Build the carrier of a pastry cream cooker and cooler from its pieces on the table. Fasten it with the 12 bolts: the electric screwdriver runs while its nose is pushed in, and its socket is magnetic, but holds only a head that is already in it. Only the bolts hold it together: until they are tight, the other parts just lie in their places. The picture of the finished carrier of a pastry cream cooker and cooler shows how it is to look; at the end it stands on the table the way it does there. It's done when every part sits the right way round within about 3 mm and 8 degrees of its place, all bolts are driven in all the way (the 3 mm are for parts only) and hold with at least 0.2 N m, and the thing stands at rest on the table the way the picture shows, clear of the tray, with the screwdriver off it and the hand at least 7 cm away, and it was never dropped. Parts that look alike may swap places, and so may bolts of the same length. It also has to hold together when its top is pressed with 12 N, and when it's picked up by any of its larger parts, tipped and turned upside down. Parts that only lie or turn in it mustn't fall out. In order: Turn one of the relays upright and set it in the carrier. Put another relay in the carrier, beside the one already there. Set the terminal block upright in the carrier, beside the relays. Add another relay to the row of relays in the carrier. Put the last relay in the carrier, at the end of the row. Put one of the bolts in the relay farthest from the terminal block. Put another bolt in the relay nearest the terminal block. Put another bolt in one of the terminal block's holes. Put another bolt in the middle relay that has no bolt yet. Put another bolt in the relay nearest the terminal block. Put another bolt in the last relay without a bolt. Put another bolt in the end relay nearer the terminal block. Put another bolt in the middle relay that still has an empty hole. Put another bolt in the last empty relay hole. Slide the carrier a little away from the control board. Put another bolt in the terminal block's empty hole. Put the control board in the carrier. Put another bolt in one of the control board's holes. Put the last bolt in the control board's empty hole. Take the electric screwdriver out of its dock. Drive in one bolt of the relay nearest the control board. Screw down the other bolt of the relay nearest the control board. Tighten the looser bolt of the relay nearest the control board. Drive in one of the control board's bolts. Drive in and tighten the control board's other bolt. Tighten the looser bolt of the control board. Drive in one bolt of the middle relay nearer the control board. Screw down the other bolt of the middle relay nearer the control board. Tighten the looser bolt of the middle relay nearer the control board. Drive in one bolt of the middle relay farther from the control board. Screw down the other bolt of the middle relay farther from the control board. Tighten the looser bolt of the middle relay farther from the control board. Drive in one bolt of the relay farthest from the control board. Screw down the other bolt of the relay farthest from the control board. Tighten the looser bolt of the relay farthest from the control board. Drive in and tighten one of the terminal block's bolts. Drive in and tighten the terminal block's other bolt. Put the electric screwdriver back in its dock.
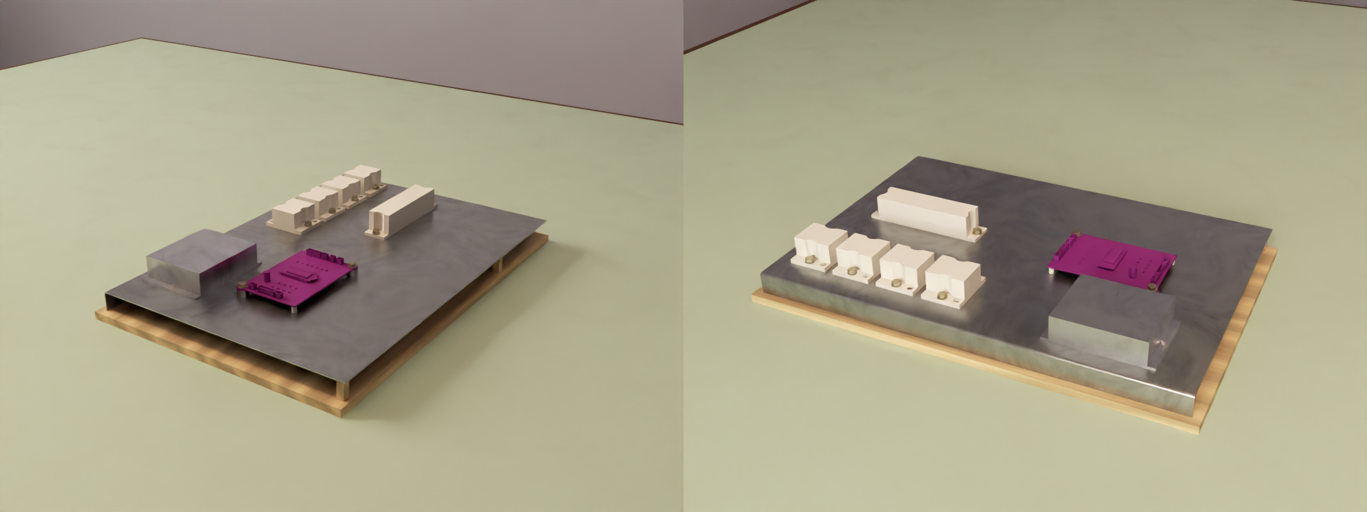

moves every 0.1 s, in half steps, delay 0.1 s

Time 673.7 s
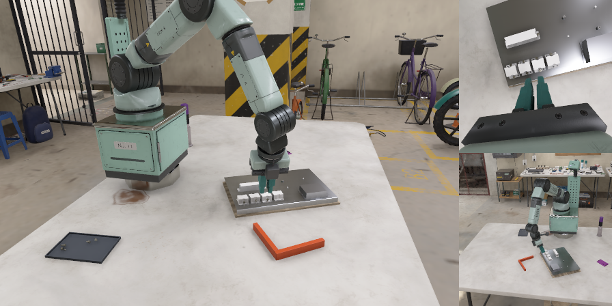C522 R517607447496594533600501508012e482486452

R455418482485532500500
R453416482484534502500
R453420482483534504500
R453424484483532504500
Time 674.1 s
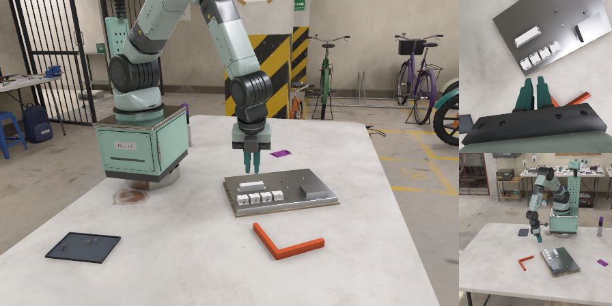C522 R507589443503597522599500484012e471468461

R451426483483534506500
R451434483484534507500
R449442482486534507500
R448450479486534509500
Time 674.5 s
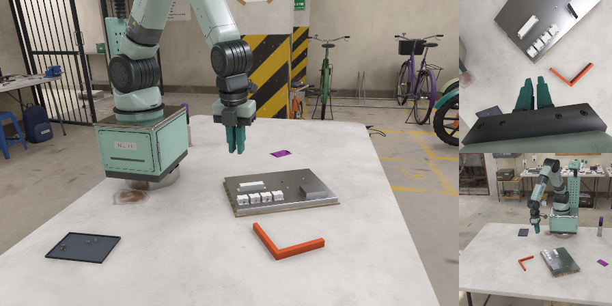C522 R497575440504600509592500460012e461455474

R447456481485534511500
R449462482485532511500
R449466482487532512500
R448470484487534512500
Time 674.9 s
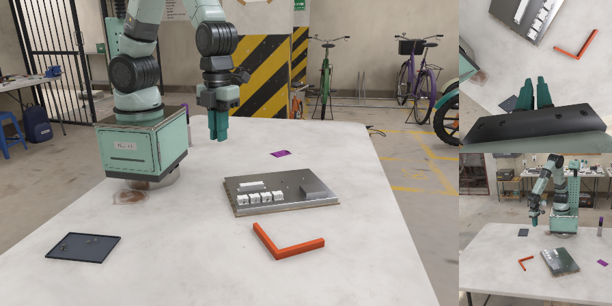C522 R485565436497600498579501438012e454449483

R448476484487534512500
R448482484489534513500
R448486486490532513500
R446486485490534515500
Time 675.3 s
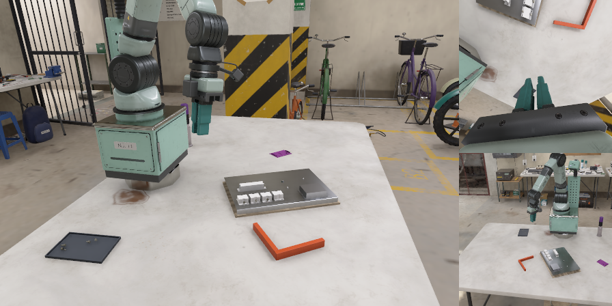C522 R474560432487599491560501420012e450447487

R448490486492534516500
R450496485493534517500
R449500486493534517500
R448500486493534517500
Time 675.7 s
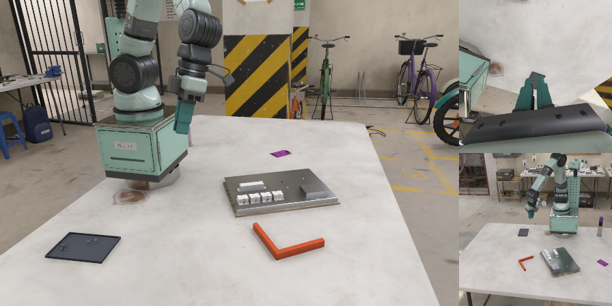C522 R463559429473596490538501408012e451447488

R445504487495532517500
R447508488495532517500
R446514489497534518500
R446518489498534516500
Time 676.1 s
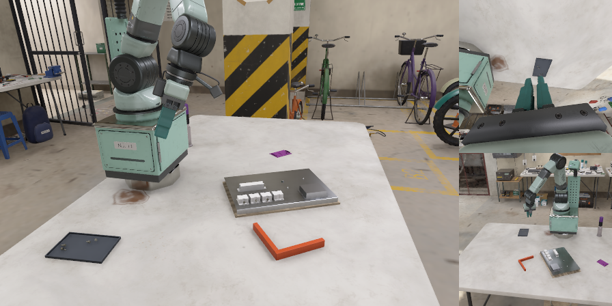C522 R452560427460591495515501401012e456449486

R446524489500534517500
R448528490502532518500
R447532492502534518500
R447536492502534516500
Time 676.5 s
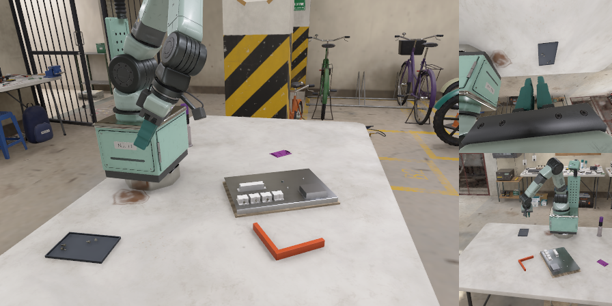C522 R440565424448585507489501401012e466456479

R445544491502534516500
R449552493504532517500
R451560494507532516500
R449566493507534516500
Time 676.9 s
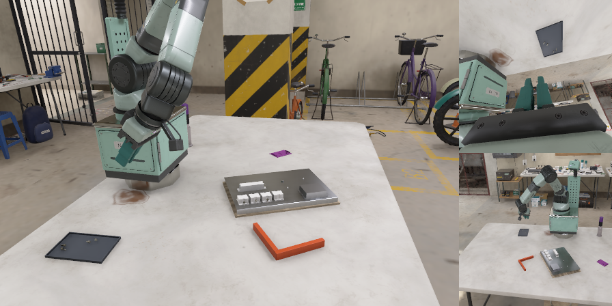C522 R429575423442578523464501407012e475468466

R452570492507534516500
R452576492507534514500e497592409
R452578492510532513500
R454578492510532513500
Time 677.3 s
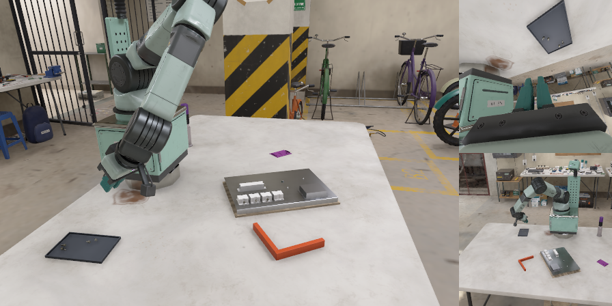C522 R418591421442570542442501419012e479487447

R457572494510530513500
R461566495509528510500
R468560494508524507500
R474556494506520507500
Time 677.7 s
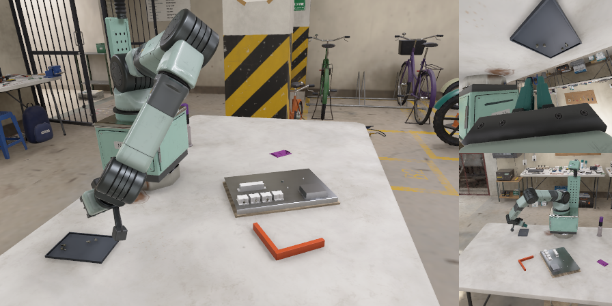C522 R410606420447561560425501433012e473508431

R483548495505514504500
R490540498504508501500
R496530499
R498522499
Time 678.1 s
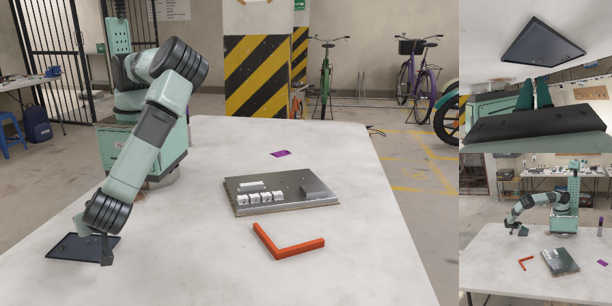C522 R406615419452557566420501441012e467521424

hold
hold
hold
hold
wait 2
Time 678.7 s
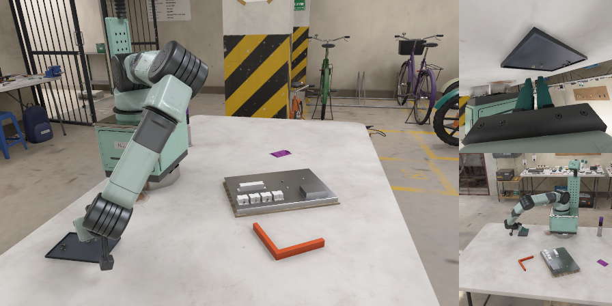C522 R406617419452557566420501440012e467523423

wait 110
R500502500
R500508500
R501514498
R501522498
R500526500
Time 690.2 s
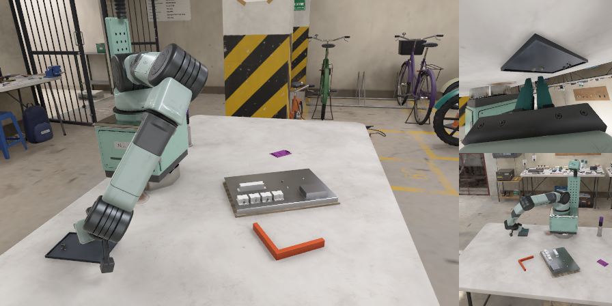C522 R406619419452557566420501440012e467524423

R500522500
R500516500
hold
hold
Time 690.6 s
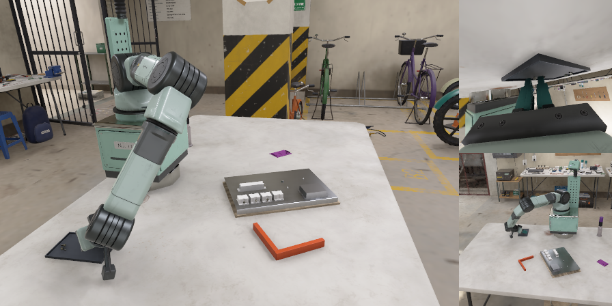C522 R406624419451557566420501440012e466528422

R499500502
R499502504
R498502506
R496500505
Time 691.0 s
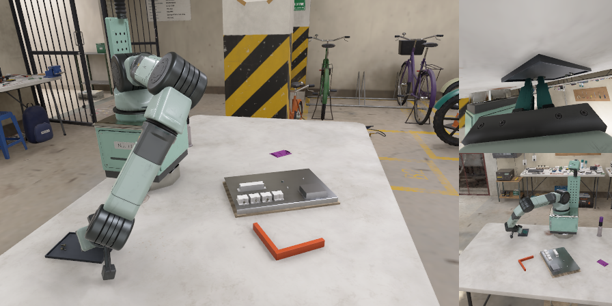C522 R406624419451557566420501440012e466528422

hold
R497500501500502500497
R499500502
R499500502500500500497
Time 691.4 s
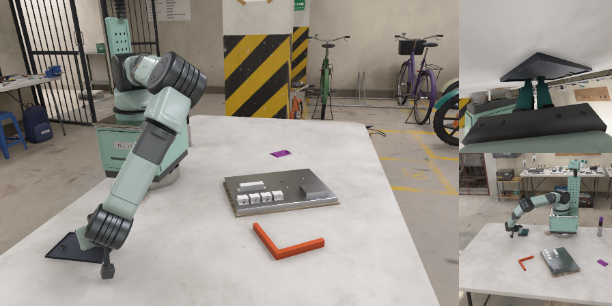C522 R405624420452557566419501441010e466528422

R500500500500500500497
hold
hold
hold
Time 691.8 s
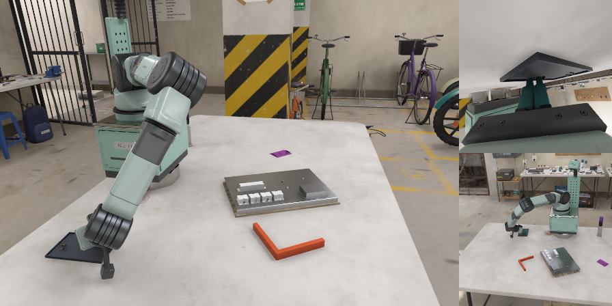C522 R405624420452557566419501441006e466528422

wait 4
Re530528516
hold
hold
hold
